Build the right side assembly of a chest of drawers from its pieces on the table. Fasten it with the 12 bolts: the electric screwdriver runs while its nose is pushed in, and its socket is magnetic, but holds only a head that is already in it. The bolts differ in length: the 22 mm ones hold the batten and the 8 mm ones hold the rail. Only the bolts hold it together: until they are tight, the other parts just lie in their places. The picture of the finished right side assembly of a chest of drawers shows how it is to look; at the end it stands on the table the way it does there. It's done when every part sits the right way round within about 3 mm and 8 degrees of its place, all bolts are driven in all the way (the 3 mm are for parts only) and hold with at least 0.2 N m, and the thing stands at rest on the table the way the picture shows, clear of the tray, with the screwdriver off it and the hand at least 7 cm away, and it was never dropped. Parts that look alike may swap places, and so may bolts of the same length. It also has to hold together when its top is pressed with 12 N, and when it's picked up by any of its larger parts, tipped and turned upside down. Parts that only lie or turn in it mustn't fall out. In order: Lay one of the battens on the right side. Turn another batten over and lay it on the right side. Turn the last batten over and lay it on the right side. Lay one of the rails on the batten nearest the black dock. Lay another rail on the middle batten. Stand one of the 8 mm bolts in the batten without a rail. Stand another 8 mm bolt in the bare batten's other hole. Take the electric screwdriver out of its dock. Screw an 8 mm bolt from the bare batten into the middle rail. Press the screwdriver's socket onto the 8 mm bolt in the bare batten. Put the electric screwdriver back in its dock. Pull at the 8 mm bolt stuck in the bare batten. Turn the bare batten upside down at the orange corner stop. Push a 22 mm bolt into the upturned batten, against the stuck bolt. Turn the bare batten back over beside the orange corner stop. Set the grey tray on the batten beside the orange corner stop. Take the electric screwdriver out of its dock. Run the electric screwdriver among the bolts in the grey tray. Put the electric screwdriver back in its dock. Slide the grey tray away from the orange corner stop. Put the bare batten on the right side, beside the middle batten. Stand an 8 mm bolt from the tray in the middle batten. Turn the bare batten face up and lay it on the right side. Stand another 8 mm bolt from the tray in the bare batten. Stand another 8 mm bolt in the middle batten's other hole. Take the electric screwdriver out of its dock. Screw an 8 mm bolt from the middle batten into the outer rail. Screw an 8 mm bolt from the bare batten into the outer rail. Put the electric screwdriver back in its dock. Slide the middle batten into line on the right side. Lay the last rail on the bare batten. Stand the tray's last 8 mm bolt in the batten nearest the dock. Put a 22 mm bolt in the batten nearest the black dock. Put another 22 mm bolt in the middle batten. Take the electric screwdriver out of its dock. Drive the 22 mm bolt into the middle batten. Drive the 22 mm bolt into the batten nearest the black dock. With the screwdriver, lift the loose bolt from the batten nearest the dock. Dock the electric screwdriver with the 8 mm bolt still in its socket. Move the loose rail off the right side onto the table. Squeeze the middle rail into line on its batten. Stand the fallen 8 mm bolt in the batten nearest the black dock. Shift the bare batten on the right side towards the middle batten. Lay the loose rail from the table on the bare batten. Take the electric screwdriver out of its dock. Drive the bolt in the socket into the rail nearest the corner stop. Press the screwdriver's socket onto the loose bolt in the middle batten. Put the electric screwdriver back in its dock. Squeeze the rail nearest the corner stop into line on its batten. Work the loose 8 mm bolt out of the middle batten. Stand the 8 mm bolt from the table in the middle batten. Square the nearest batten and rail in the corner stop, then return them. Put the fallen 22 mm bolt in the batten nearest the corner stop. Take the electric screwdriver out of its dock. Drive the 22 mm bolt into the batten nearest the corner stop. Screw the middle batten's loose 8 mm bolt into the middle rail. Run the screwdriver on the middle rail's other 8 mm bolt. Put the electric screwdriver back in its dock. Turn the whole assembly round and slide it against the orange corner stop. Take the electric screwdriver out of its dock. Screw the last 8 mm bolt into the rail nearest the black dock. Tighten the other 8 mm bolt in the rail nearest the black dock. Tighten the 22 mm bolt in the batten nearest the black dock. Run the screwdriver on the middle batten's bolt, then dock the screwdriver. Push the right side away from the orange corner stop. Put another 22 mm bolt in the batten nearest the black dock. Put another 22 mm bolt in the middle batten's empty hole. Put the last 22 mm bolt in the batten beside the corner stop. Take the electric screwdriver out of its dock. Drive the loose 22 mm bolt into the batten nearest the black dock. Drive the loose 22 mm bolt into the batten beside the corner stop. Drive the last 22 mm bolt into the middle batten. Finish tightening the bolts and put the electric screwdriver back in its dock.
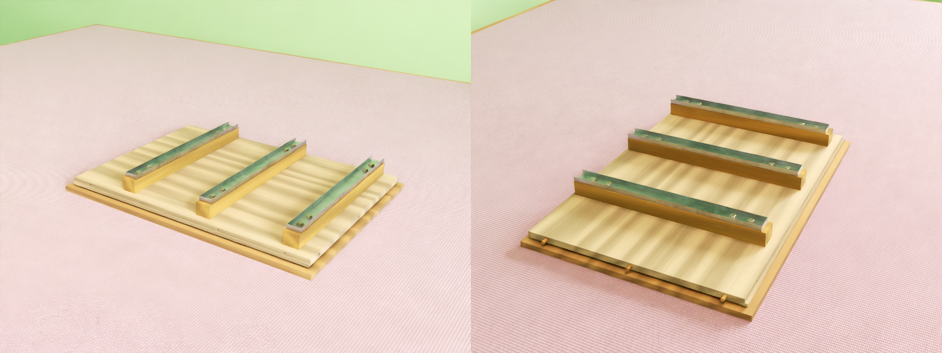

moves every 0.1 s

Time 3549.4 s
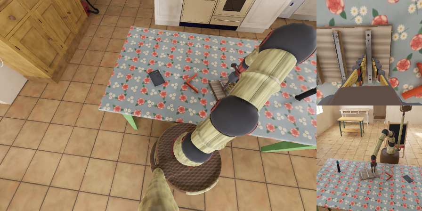C566 R630704376500600500403500477021e585559319

hold
hold
hold
hold
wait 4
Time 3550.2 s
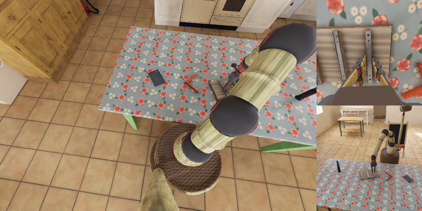C566 R630704376500600500403500477021e585559319

hold
R500495499
R500492499
R499486499
